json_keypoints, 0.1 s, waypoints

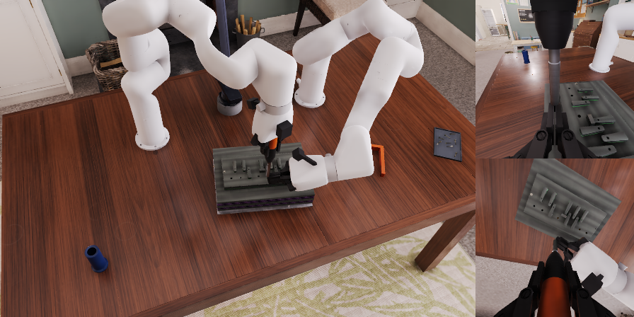R 477 -49 1053, 0 -1 -100, -21 98 -1, 29. L 486 -25 905, -33 -91 -26, -94 34 0, 2. Camera 1114 -387 1861, -60 23 -77, 35 94 1
{"right": {"points": [477.5, -48.2, 1173.3, 482.1, -73.2, 1053.4, 471.9, -24.8, 1053.1]}, "left": {"points": [525.8, 83.6, 937.1, 475.7, -21.3, 905.5, 496.4, -28.8, 905.4]}}

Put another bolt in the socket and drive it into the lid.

{"right": {"points": [477.5, -48.8, 1173.3, 479.1, -58.8, 1053.3, 474.9, -39.3, 1053.3]}, "left": {"points": [525.6, 83.5, 938.1, 471.4, -19.9, 906.0, 501.5, -30.6, 905.7]}}
